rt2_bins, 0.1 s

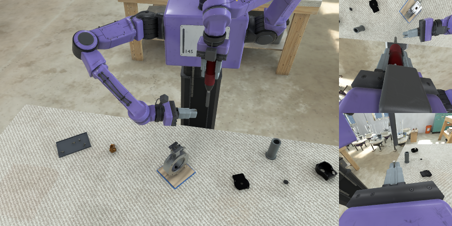R 393 -23 245, -26 95 -19, 96 28 3, 3. L 388 29 442, 1 0 -100, -17 -98 0, 35. Camera 1136 -5 1008, -69 -10 -72, -12 99 -3

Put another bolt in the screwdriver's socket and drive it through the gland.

0 126 135 129 128 129 128 255 128 128 128 128 128 128 187
